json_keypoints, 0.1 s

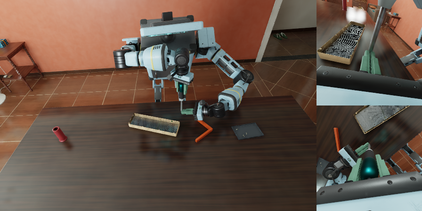R 463 58 238, 0 0 -100, -57 -82 0, 34. L 465 70 72, -26 -93 -26, -96 27 0, 2. Base. Camera 1240 -22 887, -72 -5 -69, 0 100 -8
{"right": {"points": [462.1, 57.4, 358.5, 478.1, 79.8, 238.6, 447.3, 35.4, 238.4]}, "left": {"points": [496.3, 181.3, 103.3, 454.5, 72.8, 71.7, 475.4, 66.9, 71.6]}, "base": [0.0, 0.0, 0.000]}

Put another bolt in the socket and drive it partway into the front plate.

{"right": {"points": [461.5, 58.3, 360.5, 473.4, 74.7, 240.6, 450.8, 42.1, 240.4]}, "left": {"points": [496.2, 181.1, 102.9, 455.1, 72.5, 71.2, 474.4, 67.1, 71.1]}}
